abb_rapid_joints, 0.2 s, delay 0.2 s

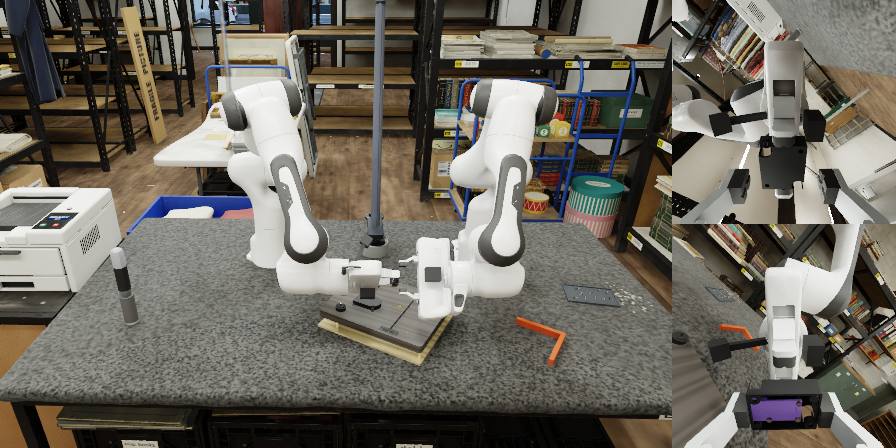R joints 0 25 23 125 103 72 -17, 541 17 228, 0 100 0, 71 0 70, 49. L joints 2 22 13 129 100 80 -107, 541 44 228, 0 -100 1, 70 -1 -71, 56. Camera 1585 -92 879, -90 -3 -44, -3 100 0
T_ROB_R: MoveAbsJ [-0.3,25.4,22.9,125.1,103.3,71.8,-17.3], vmax, fine, tool0;
T_ROB_R: g_MoveTo 49.5;
T_ROB_L: MoveAbsJ [1.8,22.0,12.7,129.1,100.3,80.1,-106.7], vmax, fine, tool0;
T_ROB_L: g_MoveTo 56.0;

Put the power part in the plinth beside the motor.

T_ROB_R: g_MoveTo 39.5;
T_ROB_L: MoveAbsJ [2.8,22.3,13.5,128.5,101.7,78.8,-106.8], vmax, fine, tool0;
